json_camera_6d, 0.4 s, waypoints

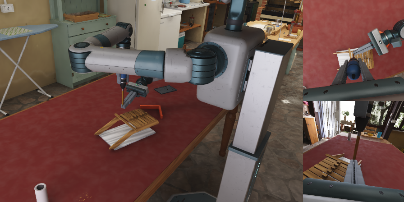R -151 26 1455, -48 66 -58, -87 -28 41, 2. L -148 -106 1377, -6 89 45, 78 -24 58, 36. Camera 1594, 6 -89 -46
{"right": {"position": [-0.151, 0.026, 1.455], "rotation": [-0.109, -0.700, -0.705, -0.871, -0.275, 0.408], "gripper": 0.002}, "left": {"position": [-0.148, -0.106, 1.377], "rotation": [-0.623, -0.391, 0.678, 0.780, -0.239, 0.578], "gripper": 0.036}}

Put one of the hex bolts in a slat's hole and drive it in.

{"right": {"position": [-0.150, 0.024, 1.456], "rotation": [-0.150, -0.649, -0.746, -0.870, -0.272, 0.411], "gripper": 0.000}, "left": {"position": [-0.146, -0.105, 1.378], "rotation": [0.032, -0.458, 0.889, 0.997, 0.074, 0.002], "gripper": 0.000}}
